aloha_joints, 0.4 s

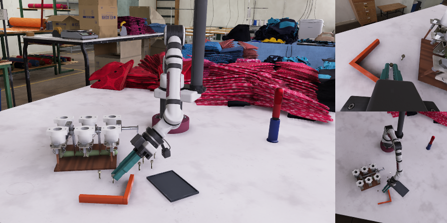R joints -25 57 97 -104 50 133, 519 60 27, 58 -48 -66, -64 -77 -1, 11. Camera 1215 547 495, -87 -40 -30, -43 90 3
[-0.436, 1.003, 1.691, -1.812, 0.872, 2.319, 0.13]

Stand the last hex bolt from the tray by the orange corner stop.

[-0.430, 1.002, 1.694, -1.812, 0.855, 2.331, 0.31]
